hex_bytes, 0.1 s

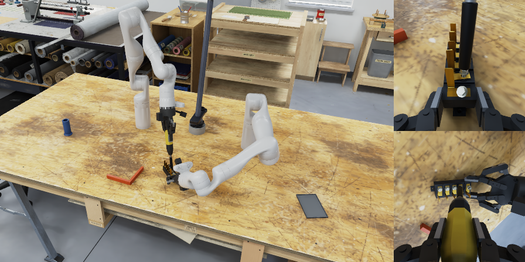R -108 879 1371, 6 94 -32, 45 -32 -83, 31. L -77 1053 1278, -40 52 75, 88 0 47, 36. Camera 1078, 2 53 85, 100 -3 0

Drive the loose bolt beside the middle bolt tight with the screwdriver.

803801813800800800FEB800800800800800800B06
